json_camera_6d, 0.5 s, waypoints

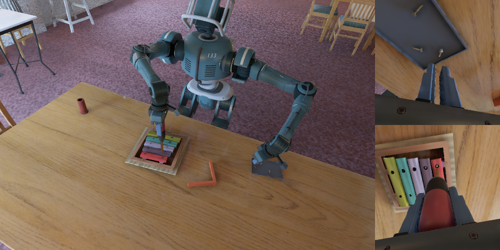R -116 19 1053, -4 73 68, -18 66 -72, 35. L 335 174 1175, -21 46 86, -88 30 -37, 8. Base. Camera 1718, 3 -74 -67
{"right": {"position": [-0.116, 0.019, 1.053], "rotation": [0.982, 0.155, -0.107, -0.184, 0.664, -0.725], "gripper": 0.035}, "left": {"position": [0.335, 0.174, 1.175], "rotation": [0.434, 0.833, -0.342, -0.876, 0.303, -0.375], "gripper": 0.008}, "base": [0.000, 0.000, 0.000]}

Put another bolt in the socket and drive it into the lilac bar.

{"right": {"position": [-0.116, 0.018, 1.052], "rotation": [0.982, 0.156, -0.107, -0.184, 0.664, -0.725], "gripper": 0.000}, "left": {"position": [0.334, 0.184, 1.185], "rotation": [0.434, 0.833, -0.343, -0.876, 0.302, -0.375], "gripper": 0.009}, "base": [0.000, 0.000, 0.000]}
